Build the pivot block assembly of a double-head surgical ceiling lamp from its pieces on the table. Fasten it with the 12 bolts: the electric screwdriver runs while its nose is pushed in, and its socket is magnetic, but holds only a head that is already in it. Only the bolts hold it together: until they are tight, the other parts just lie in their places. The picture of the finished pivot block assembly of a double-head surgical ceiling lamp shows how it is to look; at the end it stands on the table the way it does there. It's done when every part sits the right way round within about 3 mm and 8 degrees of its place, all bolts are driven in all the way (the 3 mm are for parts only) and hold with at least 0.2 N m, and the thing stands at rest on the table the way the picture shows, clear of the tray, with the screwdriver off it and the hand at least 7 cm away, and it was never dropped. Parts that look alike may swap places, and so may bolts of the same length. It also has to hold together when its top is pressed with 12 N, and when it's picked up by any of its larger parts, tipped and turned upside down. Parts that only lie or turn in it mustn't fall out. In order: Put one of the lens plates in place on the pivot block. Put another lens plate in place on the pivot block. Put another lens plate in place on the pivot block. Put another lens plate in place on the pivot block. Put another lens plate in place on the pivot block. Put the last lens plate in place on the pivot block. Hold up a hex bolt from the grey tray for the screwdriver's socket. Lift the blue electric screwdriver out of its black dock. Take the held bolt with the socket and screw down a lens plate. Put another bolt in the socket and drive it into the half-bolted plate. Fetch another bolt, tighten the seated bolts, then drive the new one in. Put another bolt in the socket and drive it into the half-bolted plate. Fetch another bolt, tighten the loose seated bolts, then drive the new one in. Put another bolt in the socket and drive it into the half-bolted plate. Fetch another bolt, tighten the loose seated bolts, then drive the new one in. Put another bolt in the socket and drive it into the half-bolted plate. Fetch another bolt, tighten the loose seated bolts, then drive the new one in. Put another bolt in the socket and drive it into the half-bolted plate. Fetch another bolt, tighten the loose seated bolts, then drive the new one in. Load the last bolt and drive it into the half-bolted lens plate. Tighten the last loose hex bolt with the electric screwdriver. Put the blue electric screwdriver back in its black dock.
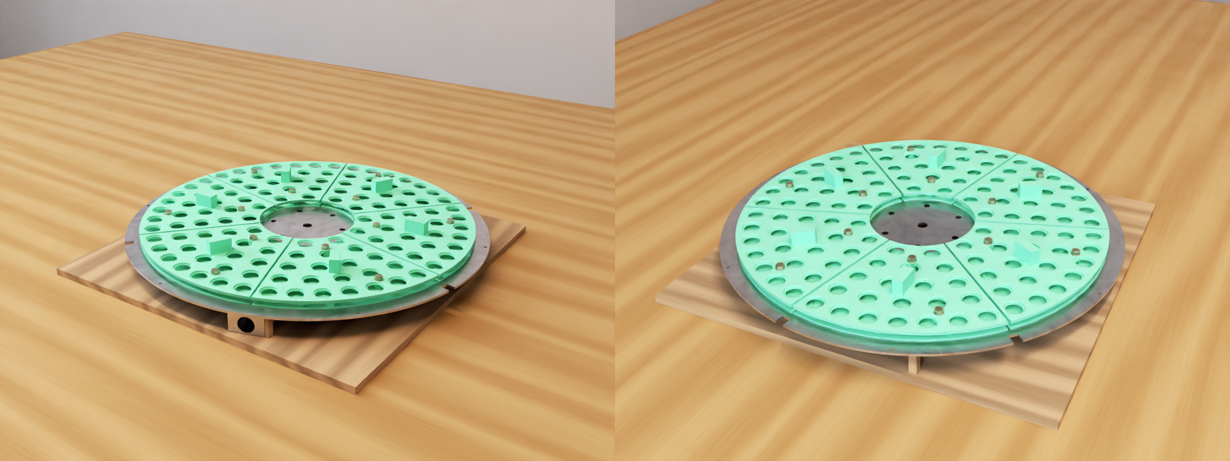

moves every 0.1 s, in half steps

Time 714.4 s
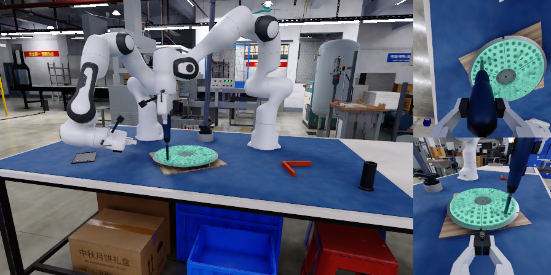C514 R422570503595517526526501404002e383462556 L457546492500600499497501600036e555444540

R505500503500500498500
R502500500
hold
hold
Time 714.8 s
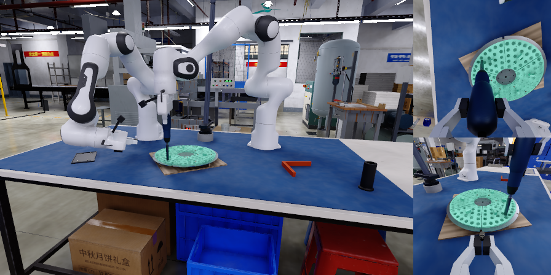C514 R422570503595517526526500404002e383463556 L457546492500600499497501600036e555444540

hold
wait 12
R500500500500502500500
hold
hold
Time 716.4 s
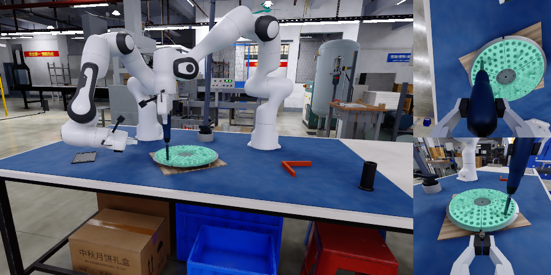C514 R422570503595517525525500403002e383462556 L457546492500600499497501600036e555444540

hold
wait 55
L500500502
L500494502
L500482500
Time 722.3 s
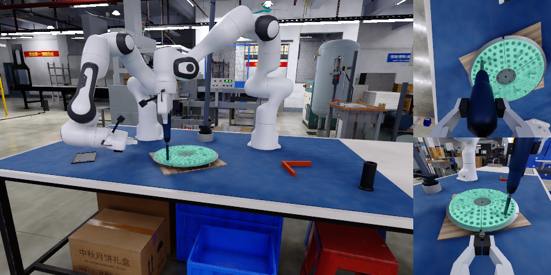C514 R422570503595517525525500403002e383462556 L457546493500600499497501600036e555444540

L500466500
L486446503
L467436508
L448430515
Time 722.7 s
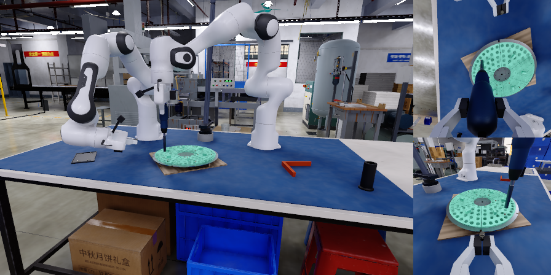C514 R422570503595517525525500403002e383462556 L452535494500600499497501600036e555443542

L437428519
L429432521
L421440523
L421456523
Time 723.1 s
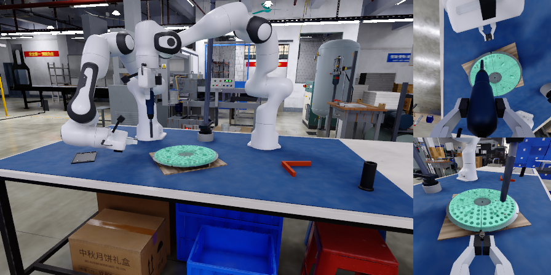C514 R422570503595517525525500403002e383462556 L437521499500600500497500600036e549446541

L425470522
L436484518
L448496517
L462502513
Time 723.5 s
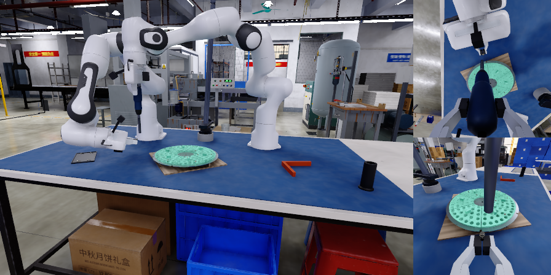C514 R422570503595517525525500403002e383462556 L425519502501600499497501600036e539453539

L473504509
L484502502
hold
hold
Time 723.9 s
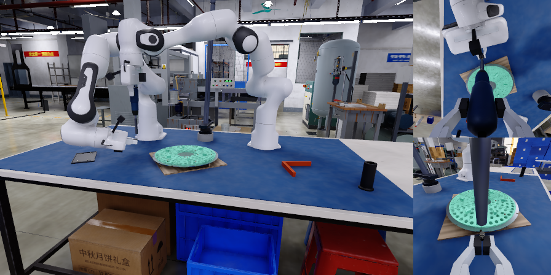C514 R422570503595517525525500403002e383462556 L421520503500600499497501600036e536456539

hold
hold
L500498500
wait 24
L500502500
L502508500
L502512500
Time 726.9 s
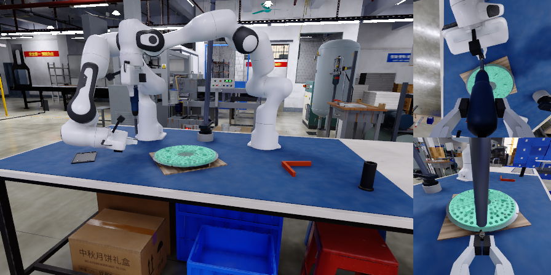C514 R422570503595517525526500403002e383462556 L421520503500600499497501600036e536456538

L500510500
L500510502
L500510502
L500508500
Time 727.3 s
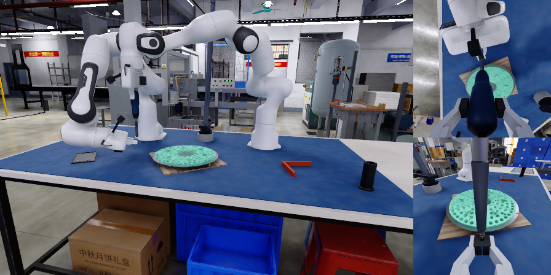C514 R422570503595517525525500403002e383462556 L422523504500600499497501600036e536456538

L500506500
L500506500
L500506500
L500504500
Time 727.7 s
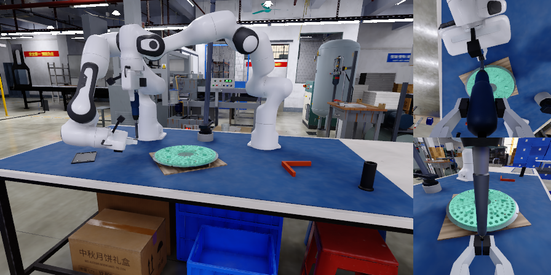C514 R422570503595517525525500403002e383462556 L422525503500600499497501600036e536456538

L500504500
L500504500
L500506500
L500508500
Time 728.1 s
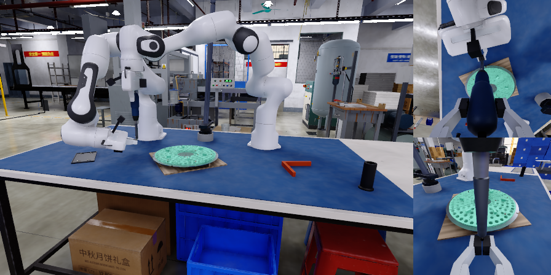C514 R422570503595517525525500403002e383462556 L421525503500600499497501600036e536457538

L500510500
hold
L502510500
hold
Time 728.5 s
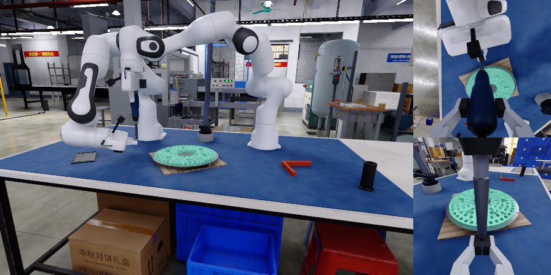C514 R422570503595517525525500403002e383462556 L421526503500600499497501600036e536457538

L500510500
hold
hold
hold
